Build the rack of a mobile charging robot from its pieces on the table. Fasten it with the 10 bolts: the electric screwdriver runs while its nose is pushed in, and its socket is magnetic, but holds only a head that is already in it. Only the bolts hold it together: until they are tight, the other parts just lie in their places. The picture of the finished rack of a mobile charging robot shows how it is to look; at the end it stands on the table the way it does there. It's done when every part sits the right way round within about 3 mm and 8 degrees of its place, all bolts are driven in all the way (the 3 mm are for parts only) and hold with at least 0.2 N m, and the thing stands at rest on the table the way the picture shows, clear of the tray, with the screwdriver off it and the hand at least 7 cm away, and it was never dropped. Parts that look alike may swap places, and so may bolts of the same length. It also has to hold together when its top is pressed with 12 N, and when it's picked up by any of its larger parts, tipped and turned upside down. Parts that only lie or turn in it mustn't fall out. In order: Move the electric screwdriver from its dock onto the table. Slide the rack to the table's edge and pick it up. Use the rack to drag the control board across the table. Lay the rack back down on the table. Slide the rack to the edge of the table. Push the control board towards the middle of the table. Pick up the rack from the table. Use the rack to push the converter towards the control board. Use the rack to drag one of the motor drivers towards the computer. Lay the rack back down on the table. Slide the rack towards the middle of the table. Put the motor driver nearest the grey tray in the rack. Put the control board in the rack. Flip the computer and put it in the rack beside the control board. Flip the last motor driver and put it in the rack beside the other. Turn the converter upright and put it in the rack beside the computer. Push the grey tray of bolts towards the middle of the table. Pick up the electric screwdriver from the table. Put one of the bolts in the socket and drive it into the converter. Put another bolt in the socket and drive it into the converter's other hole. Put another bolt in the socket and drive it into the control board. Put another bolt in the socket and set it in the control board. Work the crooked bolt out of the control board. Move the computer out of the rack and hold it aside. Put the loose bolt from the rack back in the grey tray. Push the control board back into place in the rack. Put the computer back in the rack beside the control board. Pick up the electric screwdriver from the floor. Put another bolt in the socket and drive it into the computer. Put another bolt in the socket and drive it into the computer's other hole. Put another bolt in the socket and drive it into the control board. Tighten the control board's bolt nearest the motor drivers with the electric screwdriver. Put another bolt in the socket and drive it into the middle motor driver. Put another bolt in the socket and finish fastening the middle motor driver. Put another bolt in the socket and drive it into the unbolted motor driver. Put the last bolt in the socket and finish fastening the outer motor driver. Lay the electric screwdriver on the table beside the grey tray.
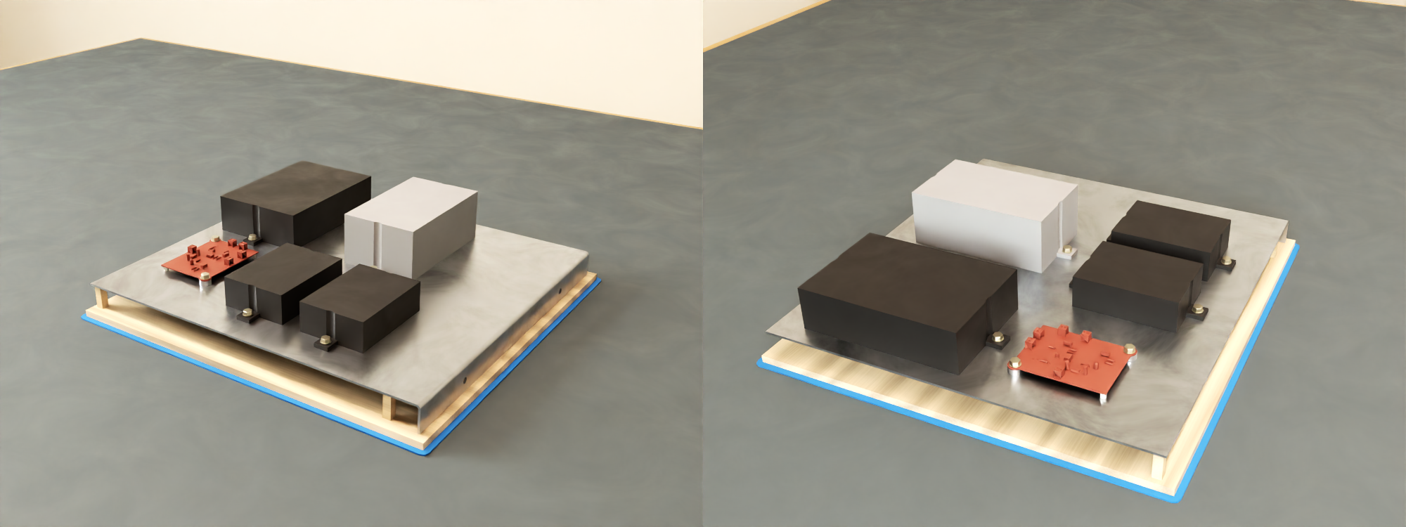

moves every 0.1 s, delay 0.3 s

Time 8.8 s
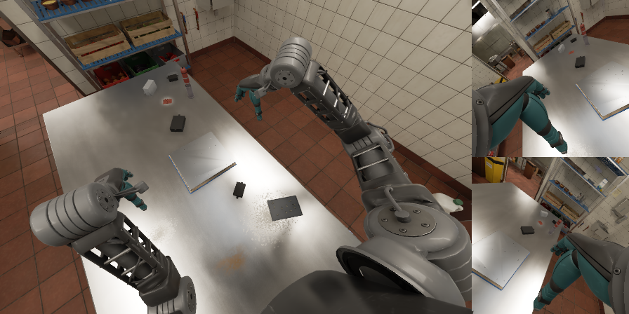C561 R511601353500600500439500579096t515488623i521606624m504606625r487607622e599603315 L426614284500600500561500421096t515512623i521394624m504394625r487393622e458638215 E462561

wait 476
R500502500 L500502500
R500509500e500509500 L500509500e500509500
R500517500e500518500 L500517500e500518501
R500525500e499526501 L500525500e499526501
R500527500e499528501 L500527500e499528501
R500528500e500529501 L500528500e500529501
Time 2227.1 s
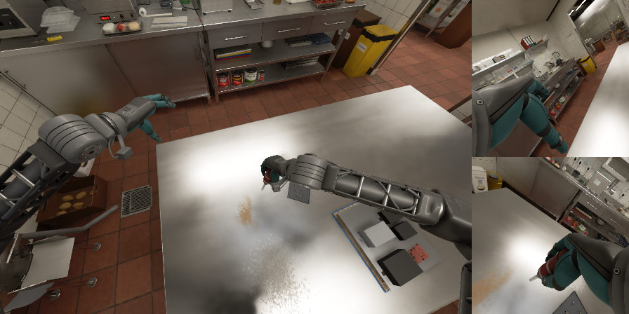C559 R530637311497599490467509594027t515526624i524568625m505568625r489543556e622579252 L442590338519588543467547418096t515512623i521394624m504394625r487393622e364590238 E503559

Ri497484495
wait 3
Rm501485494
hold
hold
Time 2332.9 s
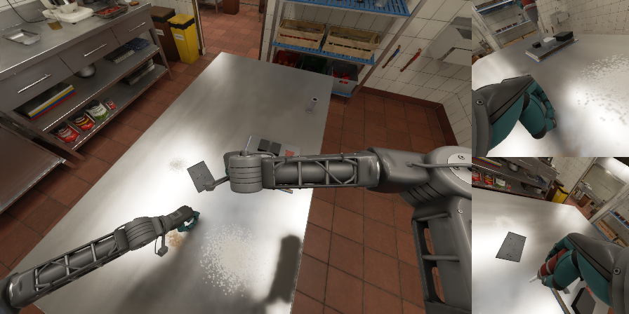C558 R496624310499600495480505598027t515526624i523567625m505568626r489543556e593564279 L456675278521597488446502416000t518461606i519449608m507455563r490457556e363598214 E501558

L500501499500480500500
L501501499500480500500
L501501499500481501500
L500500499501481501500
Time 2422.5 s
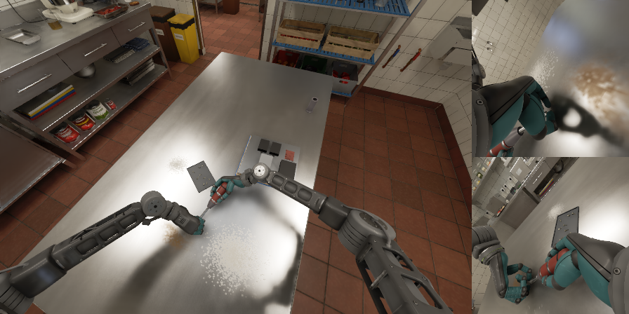C558 R480664304440530426435537567027t514526624i523567625m506568626r489543556e588617263 L460678279524594525425502566001t518465606i519441607m507457573r490460565e371609227 E501558

R522466511510503489500 L499477504500497501500
R525472512512503487500 L497481511499491501500i499496502
R527477513512503486500 L496489517498486502500t500502501m500499502
R527480513512503486500e520464503 L495496521497482502500
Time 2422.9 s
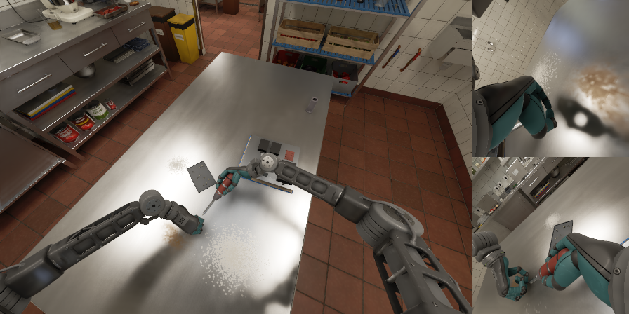C558 R487652308442542431441537572027t514526624i523567625m506568626r489543556e596607266 L460674280524594525425502566000t518462605i519443607m507457572r490460564e370608227 E501558

R525481512512503486500 L494499522497481503500
R524482512512503486500 L493500522497481503500
R523482511512503486500 L494499522497481503500
R522483510513503485500 L494500522497481502500
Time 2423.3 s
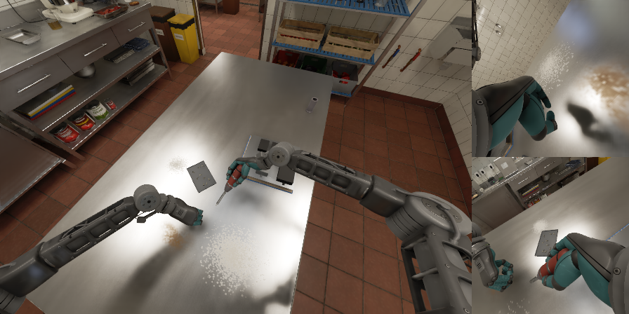C558 R498644314449564442452534581027t514526624i523567625m506568626r489543556e606593268 L458670287516595526413501549002t517465606i518441608m507456574r490460566e369606227 E501558

R521482510513504485500t505531489 L494500523497481502500
R521481510512504486500 L493500523497481502500
R520480510512503486500 L493500523497481501500
R519481509512503486500 L494500523497481501500
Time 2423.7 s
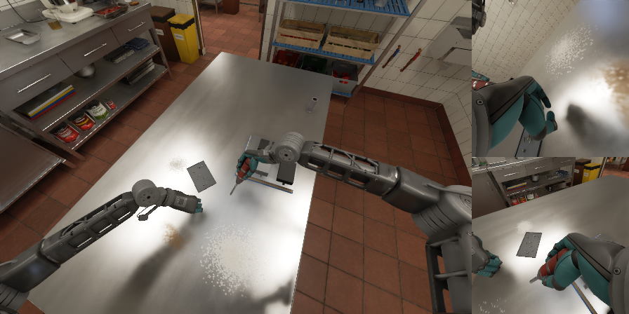C558 R508637319462582458462528588027t514526624i523567625m506568626r489543556e611581267 L455670296506597524403500524002t518465607i518441608m507456574r490460566e370606228 E501558

R518482509513503486500 L494500523497481501500
R519483509513504485500t503531489 L495500522497481501500
R518486509512504486500i498484495e500483501 L494500522497481501500
R516489508511503487500 L494499522497481501500
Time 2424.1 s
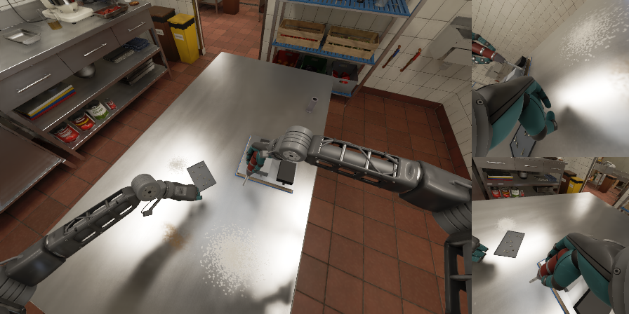C558 R517630324477594475472518594027t515526624i523567625m506568626r489543556e614573266 L452670305498598520400498497002t518465607i518441608m507456574r490460566e371607230 E501558

R515494509509502489500 L494499523496481500500
R515502509506501493500 L494500523496481500500
R513505509503501496500 L494500523497481500500
R508504505 L493500524497481500500
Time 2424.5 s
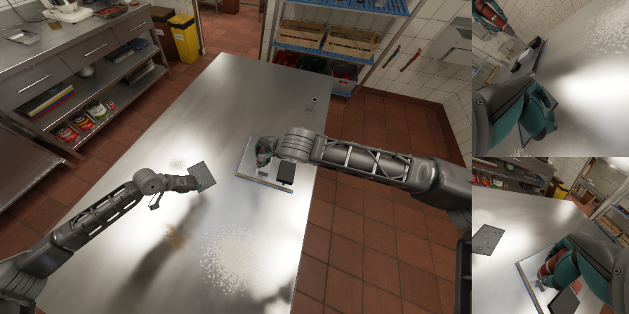C558 R525626328495600493479506598027t515526624i524567625m506568626r489543556e615567266 L449670314492599513405496470002t518465607i518441608m507456574r490460566e374609233 E501558

L493500524497482499500
L493499523497481499500
L494499521497481498500
L495499520497481498500
